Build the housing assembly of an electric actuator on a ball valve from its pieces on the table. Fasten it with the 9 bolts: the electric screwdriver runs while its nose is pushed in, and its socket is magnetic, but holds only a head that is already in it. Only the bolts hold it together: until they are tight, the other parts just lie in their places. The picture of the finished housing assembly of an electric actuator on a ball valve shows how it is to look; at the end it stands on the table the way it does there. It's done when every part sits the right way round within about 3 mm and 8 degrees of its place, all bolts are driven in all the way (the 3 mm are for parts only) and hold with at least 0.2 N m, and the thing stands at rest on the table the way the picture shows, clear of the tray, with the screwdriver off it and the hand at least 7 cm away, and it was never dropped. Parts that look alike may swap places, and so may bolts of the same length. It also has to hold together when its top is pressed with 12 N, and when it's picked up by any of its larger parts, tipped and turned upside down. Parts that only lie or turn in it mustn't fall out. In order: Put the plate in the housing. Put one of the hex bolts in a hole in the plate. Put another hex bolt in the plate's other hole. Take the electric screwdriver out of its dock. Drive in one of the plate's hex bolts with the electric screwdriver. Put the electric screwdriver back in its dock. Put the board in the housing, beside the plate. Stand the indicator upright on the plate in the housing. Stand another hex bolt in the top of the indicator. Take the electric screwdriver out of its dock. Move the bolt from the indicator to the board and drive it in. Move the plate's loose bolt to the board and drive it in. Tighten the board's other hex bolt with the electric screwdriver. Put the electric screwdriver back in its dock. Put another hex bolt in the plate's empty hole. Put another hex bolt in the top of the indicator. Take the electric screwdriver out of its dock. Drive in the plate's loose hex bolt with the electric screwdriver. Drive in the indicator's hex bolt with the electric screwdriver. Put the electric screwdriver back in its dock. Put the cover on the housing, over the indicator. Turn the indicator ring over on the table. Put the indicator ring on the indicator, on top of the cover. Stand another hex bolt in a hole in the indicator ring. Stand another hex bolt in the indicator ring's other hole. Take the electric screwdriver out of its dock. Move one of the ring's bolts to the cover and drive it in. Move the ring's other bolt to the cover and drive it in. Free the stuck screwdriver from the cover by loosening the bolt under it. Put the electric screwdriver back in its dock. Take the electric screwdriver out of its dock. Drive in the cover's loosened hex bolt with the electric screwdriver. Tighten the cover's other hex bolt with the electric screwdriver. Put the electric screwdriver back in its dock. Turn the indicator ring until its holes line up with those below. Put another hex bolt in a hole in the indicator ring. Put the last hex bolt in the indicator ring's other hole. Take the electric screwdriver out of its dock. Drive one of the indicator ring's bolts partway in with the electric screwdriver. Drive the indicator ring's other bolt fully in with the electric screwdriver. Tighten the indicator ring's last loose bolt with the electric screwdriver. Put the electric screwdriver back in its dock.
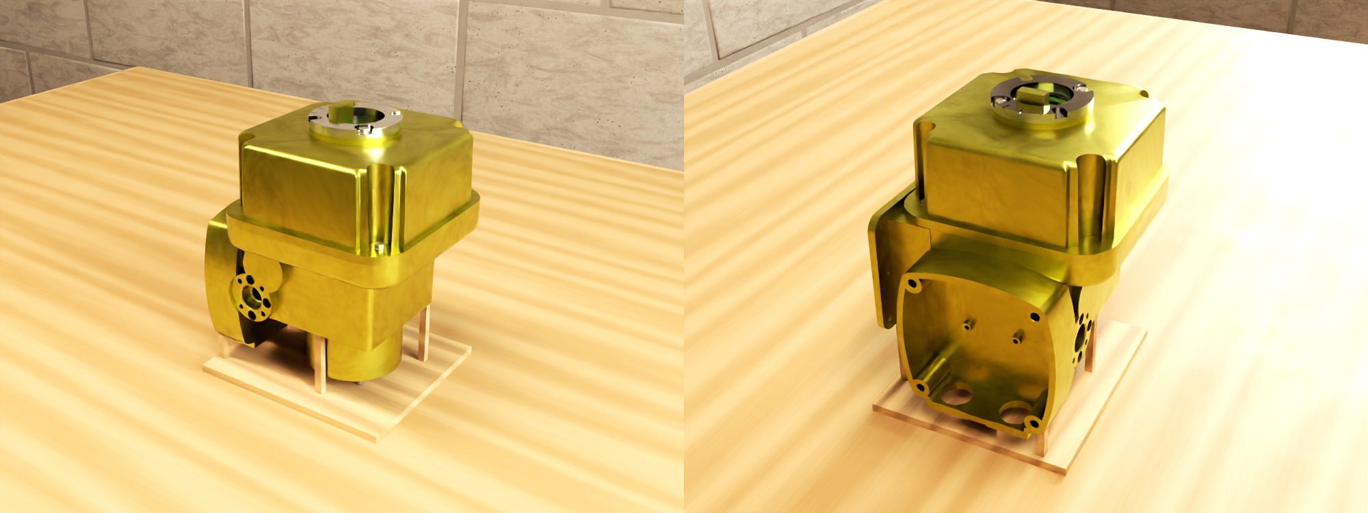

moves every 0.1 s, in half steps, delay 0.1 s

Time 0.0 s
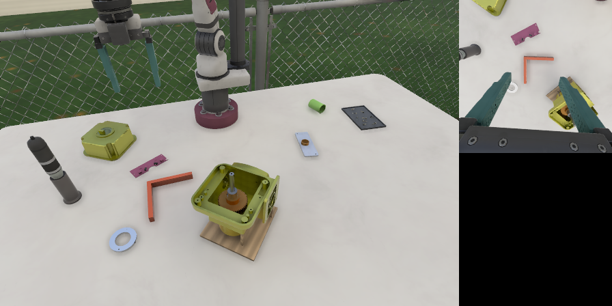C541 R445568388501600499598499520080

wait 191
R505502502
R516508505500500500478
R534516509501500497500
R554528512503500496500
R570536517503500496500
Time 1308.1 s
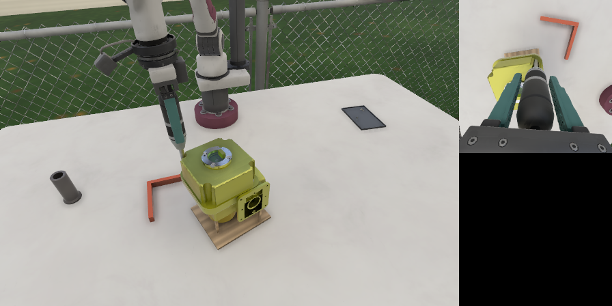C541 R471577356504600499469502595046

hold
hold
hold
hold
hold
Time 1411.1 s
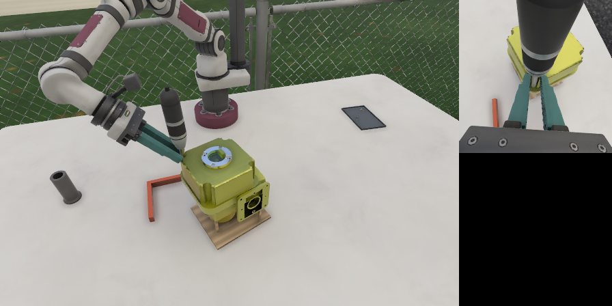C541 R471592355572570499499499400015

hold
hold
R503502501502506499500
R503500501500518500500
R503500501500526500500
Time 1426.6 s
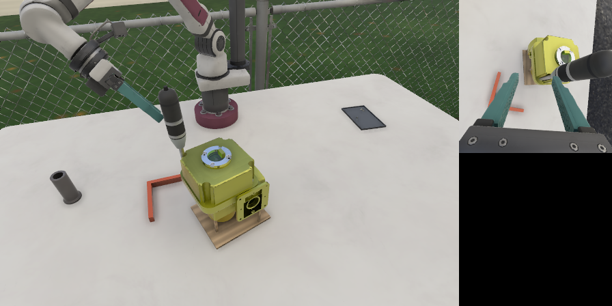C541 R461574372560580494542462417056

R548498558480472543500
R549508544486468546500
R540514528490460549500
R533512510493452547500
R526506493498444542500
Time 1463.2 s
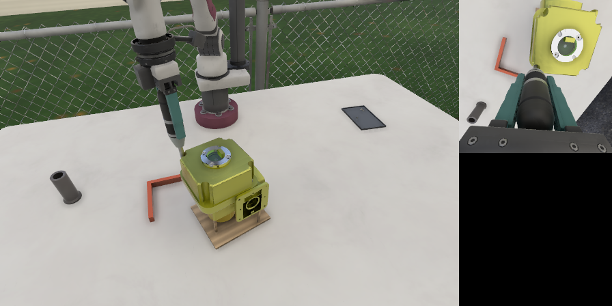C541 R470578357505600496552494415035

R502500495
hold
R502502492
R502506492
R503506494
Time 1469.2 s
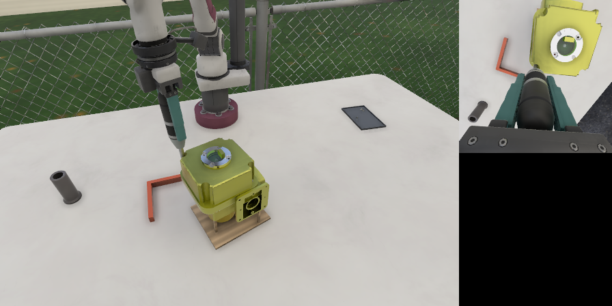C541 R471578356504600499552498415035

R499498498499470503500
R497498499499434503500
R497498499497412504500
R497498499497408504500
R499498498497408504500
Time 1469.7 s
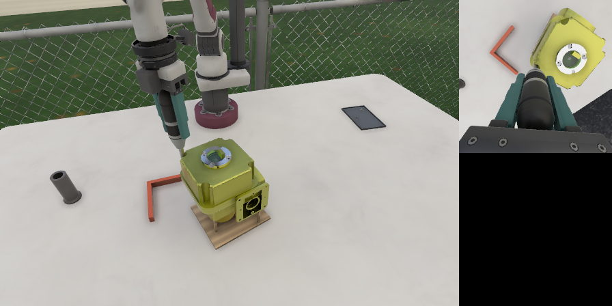C541 R471578356504600499589496455035

R500498500497406504500
R500498500497406504500
R500500500496406502500
R499500498496408502500
R499500498496408502500
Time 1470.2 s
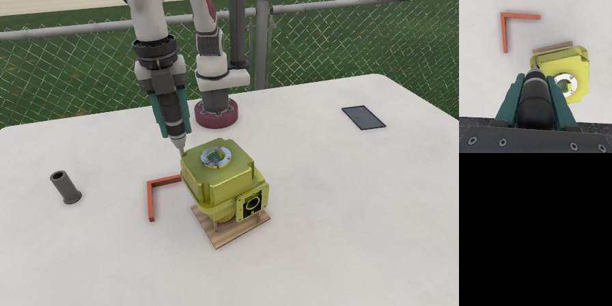C541 R471578356504600499593497538035

R500500500496408502500
R502500499496408502500
R502500499496408500500
R502500499496410500500
R500500500497438499500
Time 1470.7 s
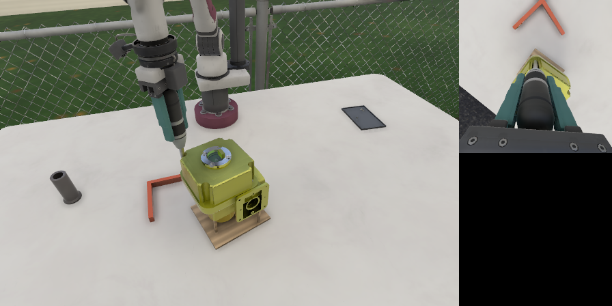C541 R471578356503600499534499594035

R500500500497474499500
hold
R502500499
hold
hold
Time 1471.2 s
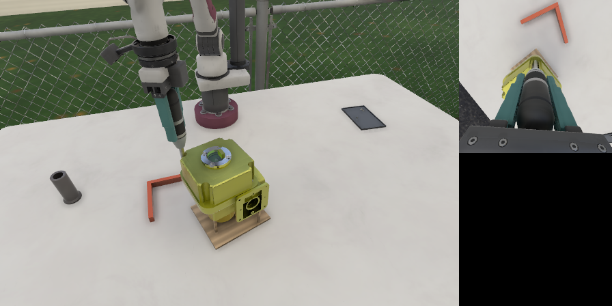C541 R471578356504600499523500597035

hold
hold
R500500500496500500500
R501500502491500500500
R503500501488500502500
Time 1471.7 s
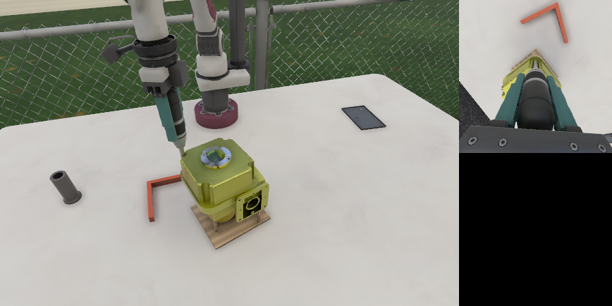C541 R471578357504600498523501597035

R503498501488500502500
R502498499488500502500
hold
R502500495
hold
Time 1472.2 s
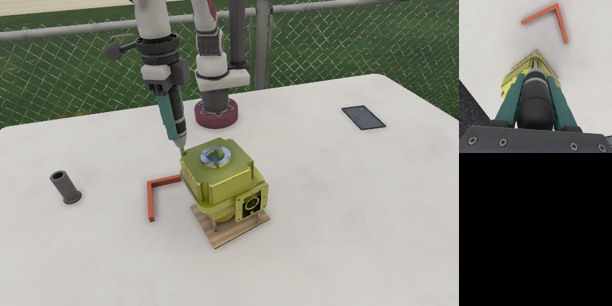C541 R471578357502600497523502597035

hold
hold
hold
hold
hold
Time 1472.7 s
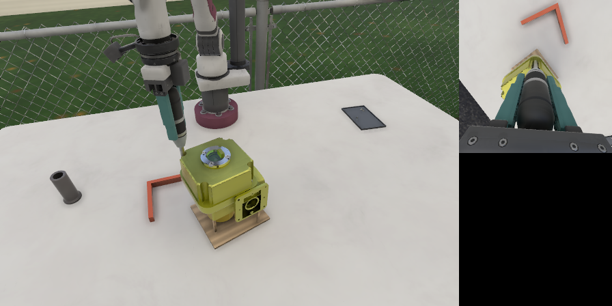C541 R471578357502600497523502597035

hold
R502500495487500500500
R502498495485500501500
R502498495483500502500
R501498493
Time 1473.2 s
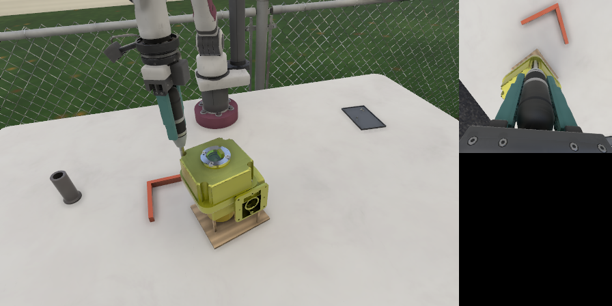C541 R471578358502600497523503597035

R500498491483500502500
hold
hold
hold
hold
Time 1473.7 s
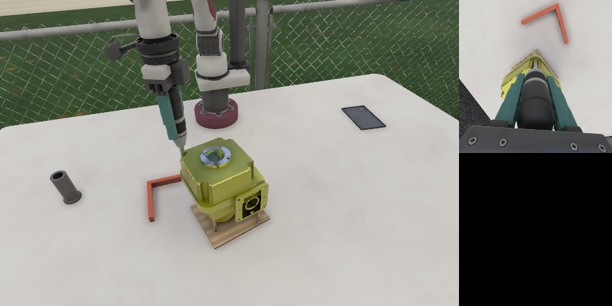C541 R471578358503600497523503597035

R501498493483500502500
hold
hold
hold
hold
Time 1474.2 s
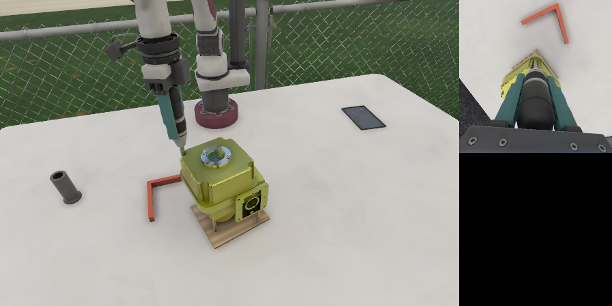C541 R471578358502600497523503597035

hold
hold
R500498491485500501500
R500498491488500502500
R500498491489500501500
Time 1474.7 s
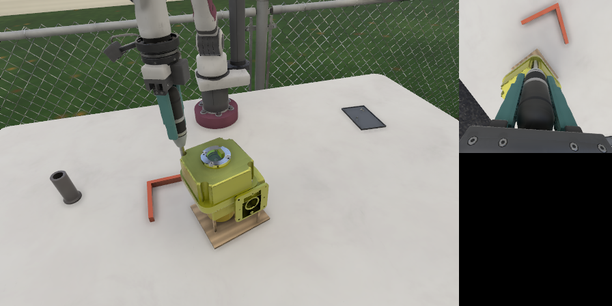C541 R471578357503600497523502597035

R501498493491500500500
R501498493491500500500
R502498495493500499500
R502498495495500498500
R502498495497500499500
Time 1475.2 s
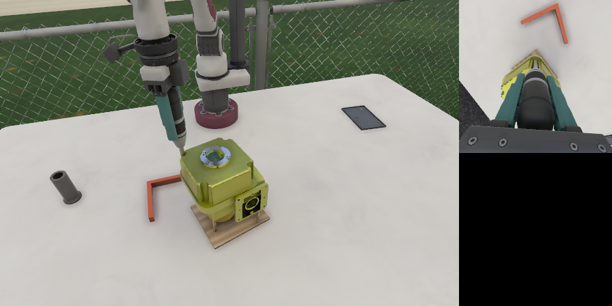C541 R471578357503600498523501597035

R502498495499502498500
R502498495499502498500
R501498497499500498500
hold
hold
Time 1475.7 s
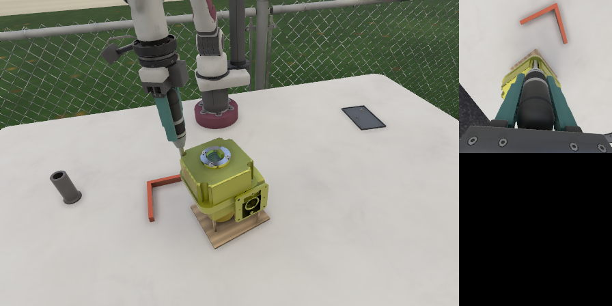C541 R471578357503600500523500597035

hold
hold
hold
R501496497
hold
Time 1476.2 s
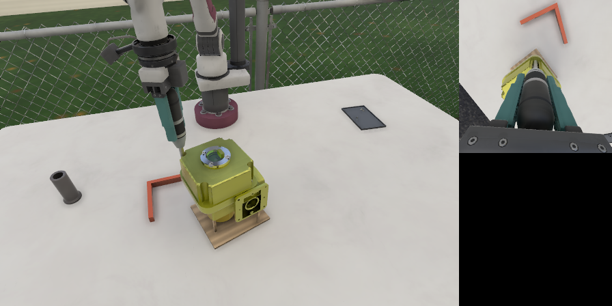C541 R471578357503600500523500597035

R501494497
R502492499
hold
hold
hold
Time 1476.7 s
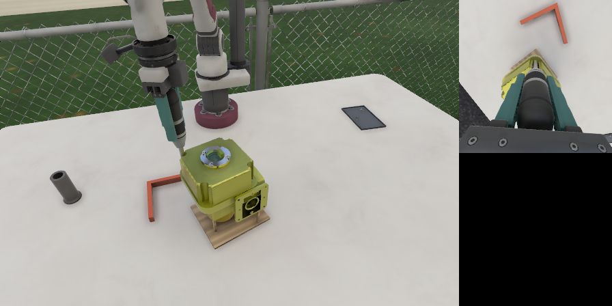C541 R471578357503600500523500597035

hold
hold
hold
hold
hold
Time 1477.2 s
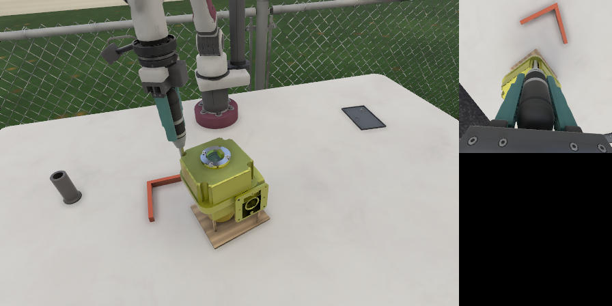C541 R471578357503600500523500597035

hold
hold
R501494497
R501496497
R503498496
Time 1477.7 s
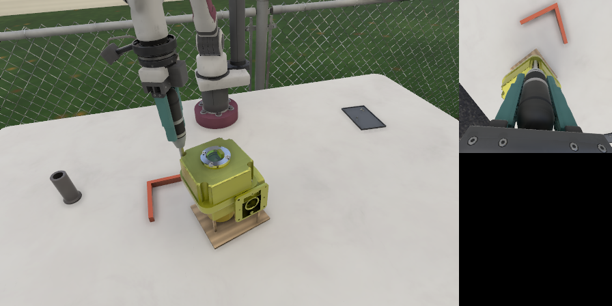C541 R471578357504600500523499597035

hold
hold
hold
hold
hold
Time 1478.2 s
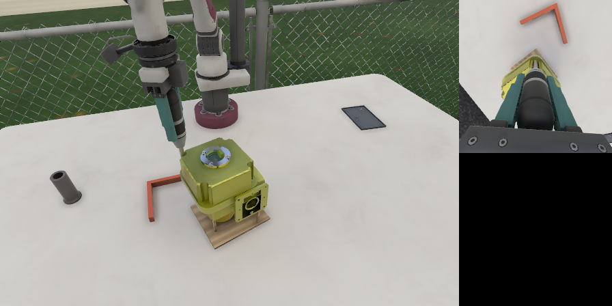C541 R471578357503600500523499597035

hold
R501498497497524499500
R501498497499562498500
R501498497499588498500
R501500497499596498500
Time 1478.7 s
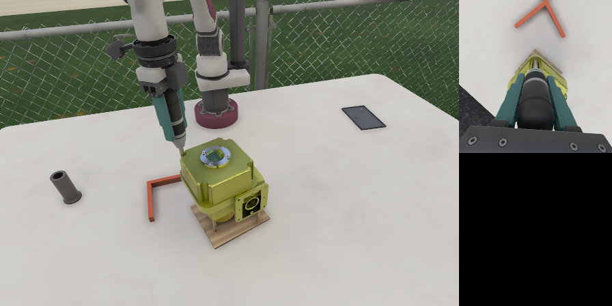C541 R471578357503600500557498582035

R501500497499572498500
R501500497498536501500
hold
hold
R501500497497500499500
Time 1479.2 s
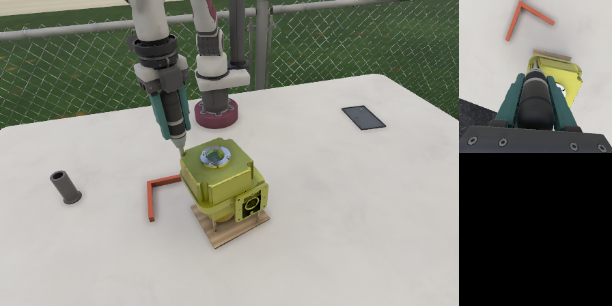C541 R471578357503600499580498560035

hold
hold
hold
R503500496496500502500
R503498496496500505500
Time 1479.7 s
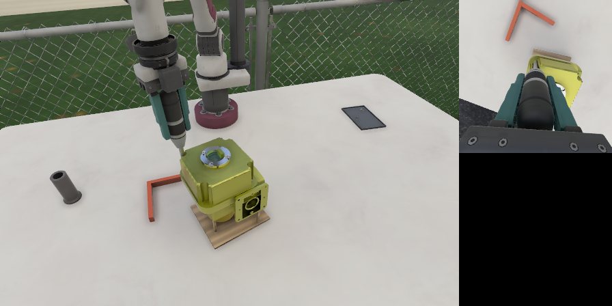C541 R471578357503600499580498560035

R503500496494500506500
R501500497492500507500
R501498497490500507500
R501498497490500510500
hold
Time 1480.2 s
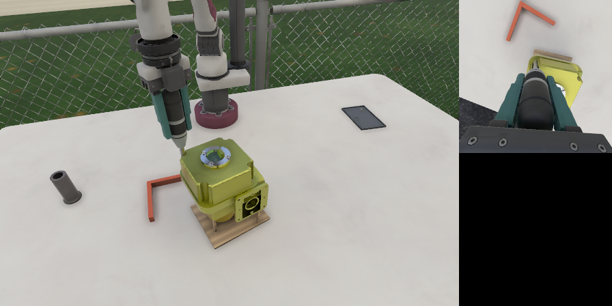C541 R472577357501600498580500559035

hold
hold
hold
hold
hold
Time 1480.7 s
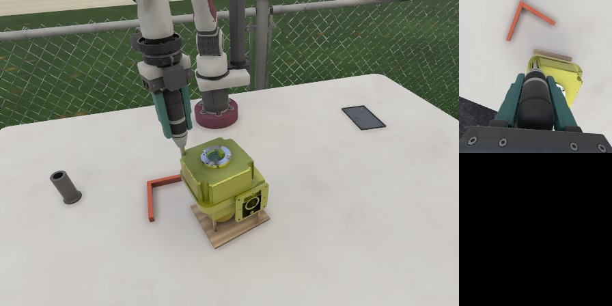C541 R472577357501600498580500560035

hold
hold
hold
hold
hold
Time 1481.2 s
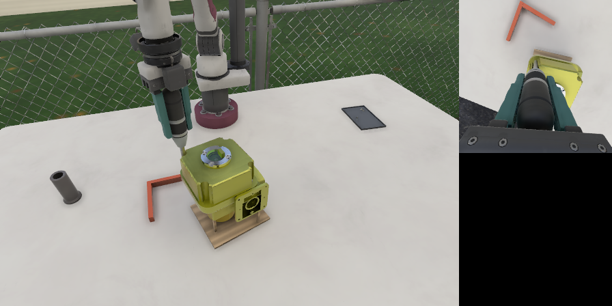C541 R472577357501600498580500560035

R497502495
R497504495490500510500
R497504495
R499504494489500513500
R499506494
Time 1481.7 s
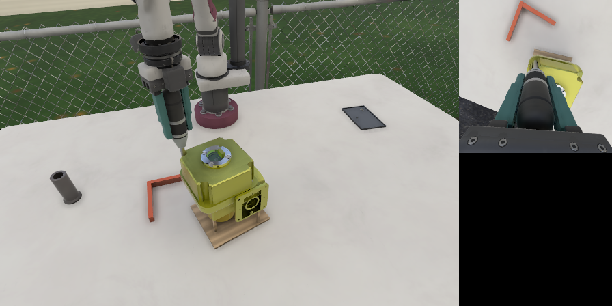C541 R472578357501600498580501560035

R497508495487502514500
R496508493
R496508493487500514500
hold
R497508495
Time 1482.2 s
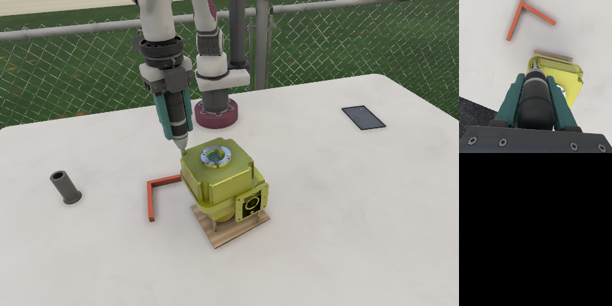C541 R472578357500600498580501560035

hold
hold
hold
hold
hold
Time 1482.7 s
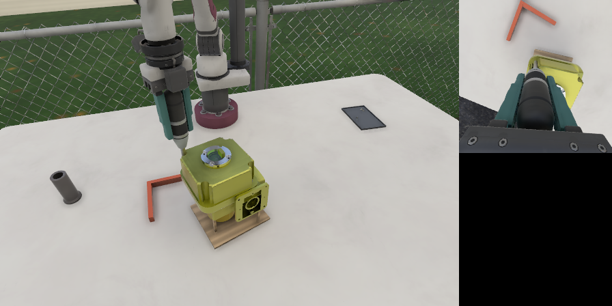C541 R472578357500600497580501560035

hold
hold
hold
R496510493486500517500
R496512493
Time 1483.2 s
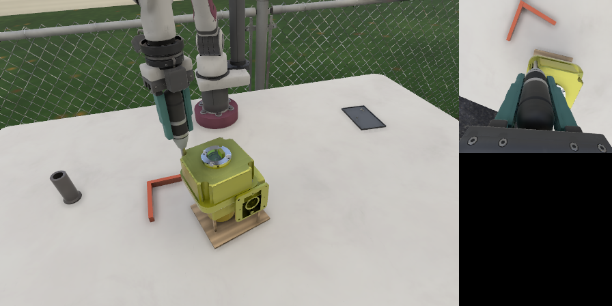C541 R472578357500600497580502560035

R494514494484500518500
R494516494
R494516494484502520500
R497516495
R496518493485500519500
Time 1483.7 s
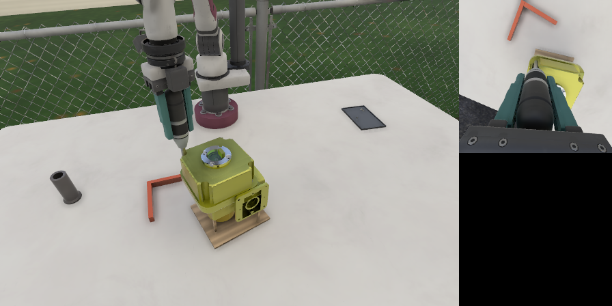C541 R472579356499600496579503561037

hold
hold
hold
hold
hold
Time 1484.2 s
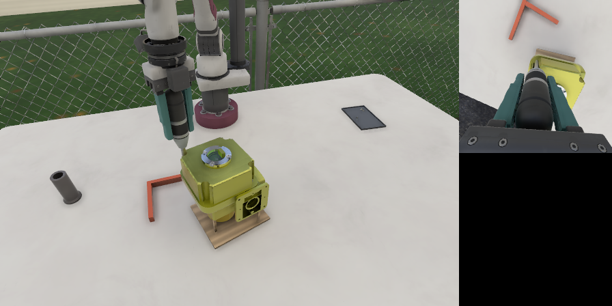C541 R472578357498600495580504560037

hold
hold
hold
hold
hold
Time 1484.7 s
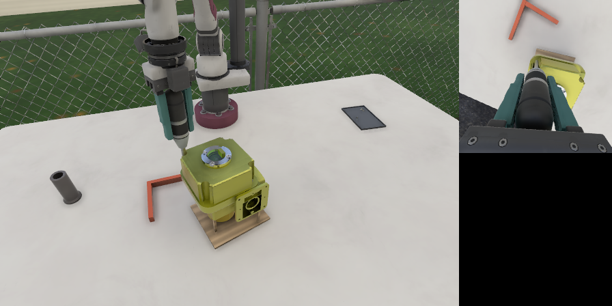C541 R472578357498600495580504560037

hold
R495520496
hold
R495522496487502518500
hold
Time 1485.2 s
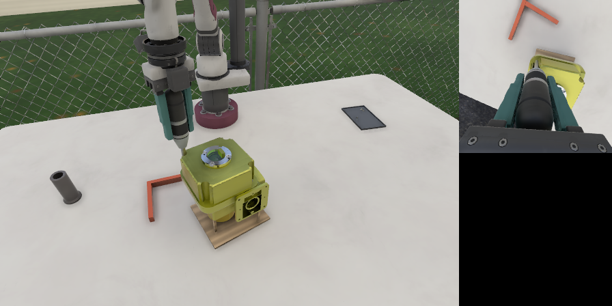C541 R472579357498600495579504561037

hold
hold
hold
R498520501
hold
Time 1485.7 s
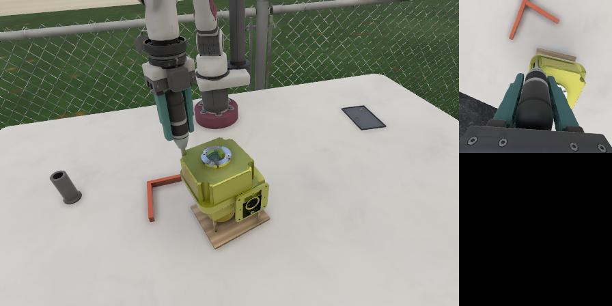C541 R472579357498600494580505560038

hold
hold
hold
hold
hold
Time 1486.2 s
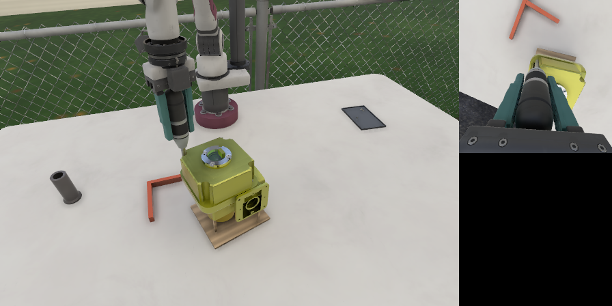C541 R472579357498600494580505560038

R495518498492500515500
R495516498493500513500
R495512498494502510500
R495508498496502509500
R495506498498500508500
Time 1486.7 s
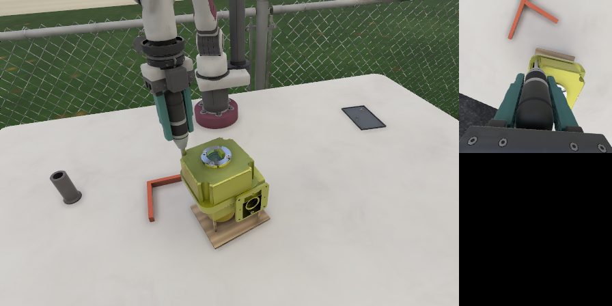C541 R472579357501600496580501560035

R494504497498500508500
R495500498498502505500
R497498499500502504500
R497498499500500504500
R497496499503500501500
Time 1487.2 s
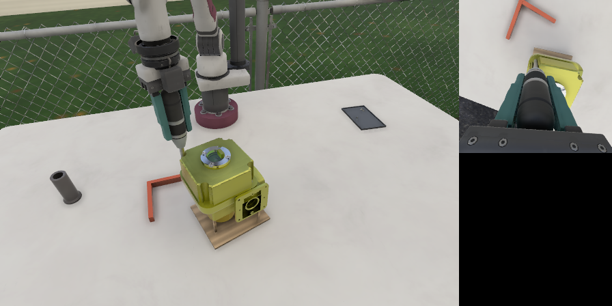C541 R471578356503600497580499560035

R497496499502500499500
hold
hold
hold
hold
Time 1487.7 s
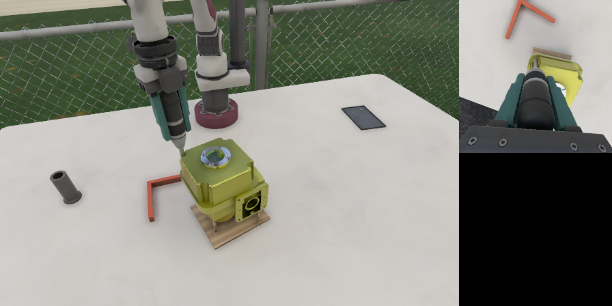C541 R471578356504600498580498560035

hold
R500494500
R498492501
R498490501
hold
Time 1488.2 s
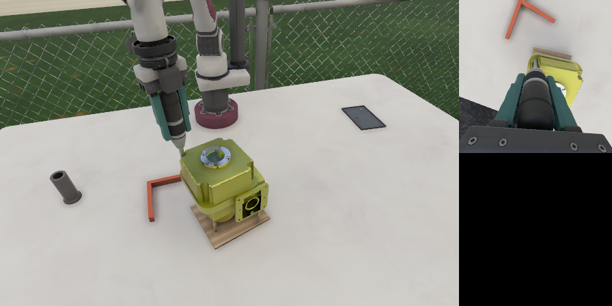C541 R471578356505600498580498560035

R498488501
hold
hold
hold
hold
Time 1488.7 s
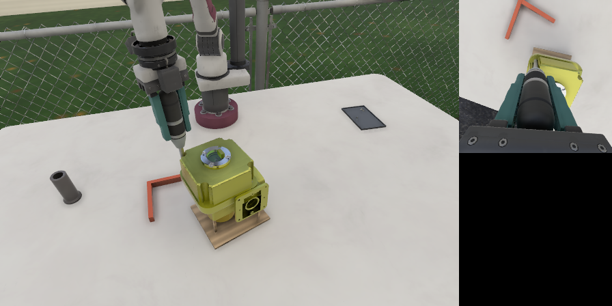C541 R471578356505600498580497560035

hold
hold
hold
hold
hold
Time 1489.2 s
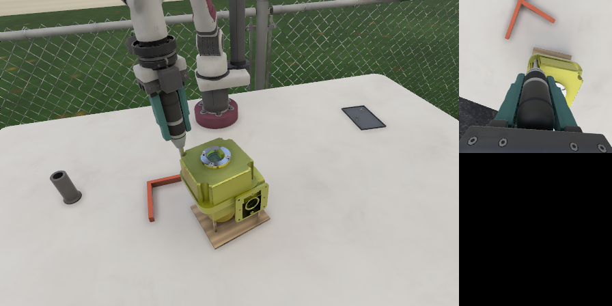C541 R471578356505600498580497560035

R498490501
R500492500502500504500
R500494500
hold
hold
